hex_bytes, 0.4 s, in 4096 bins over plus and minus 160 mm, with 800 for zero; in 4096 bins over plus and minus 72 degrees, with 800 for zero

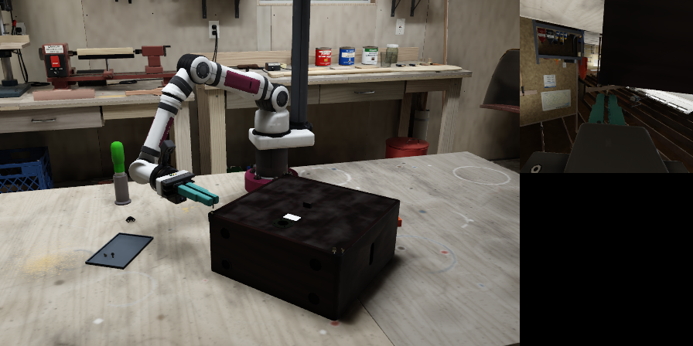R -106 390 908, 73 4 -68, 68 0 73, 6. Camera 553, 0 34 94, 100 0 0

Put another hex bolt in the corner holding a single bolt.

81B7EE7EE7FF7FF814FFF
